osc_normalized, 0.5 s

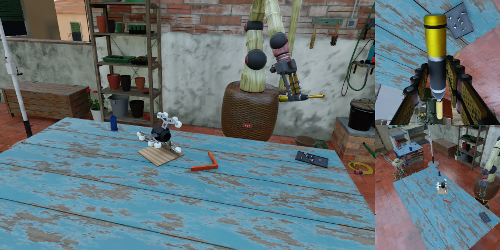R 427 196 324, 37 37 -85, -70 71 0, 30. Base. Camera 1643 -17 664, -89 -22 -41, -25 97 2

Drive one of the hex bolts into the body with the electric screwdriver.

[-0.174, 0.004, -0.199, -0.205, 0.136, 0.013, 1.00, 0.000, 0.000, 0.000]
